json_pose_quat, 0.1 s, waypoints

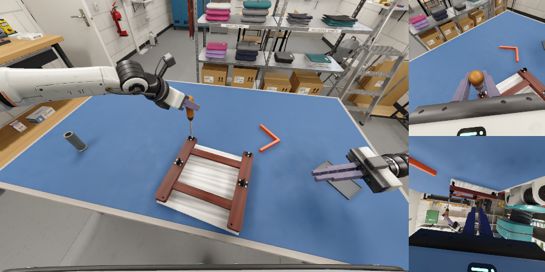R 365 -372 144, 0 95 -32, -100 0 0, 10. L 618 43 240, 54 -48 -69, -67 -74 0, 35. Base. Camera 148 0 589, 66 0 -75, -1 -100 0
{"right": {"position": [0.365, -0.372, 0.144], "rotation": [0.412, -0.574, 0.575, 0.412], "gripper": 0.010}, "left": {"position": [0.618, 0.043, 0.240], "rotation": [0.139, 0.859, -0.329, 0.366], "gripper": 0.035}, "base": [0.000, 0.000, 0.000]}

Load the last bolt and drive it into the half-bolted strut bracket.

{"right": {"position": [0.366, -0.372, 0.144], "rotation": [0.414, -0.575, 0.575, 0.409]}, "left": {"position": [0.618, 0.043, 0.236], "rotation": [0.141, 0.858, -0.333, 0.366], "gripper": 0.000}, "base": [0.000, 0.000, 0.001]}
